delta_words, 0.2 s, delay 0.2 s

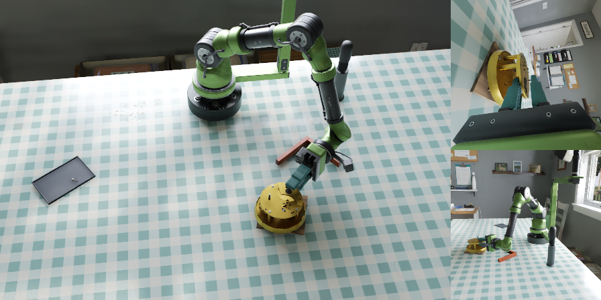R 169 1145 845, -63 13 -76, -8 -99 -10, 22. Camera 1974, 0 76 65, 100 0 0

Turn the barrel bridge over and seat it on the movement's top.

R right 17 up 8 away 20
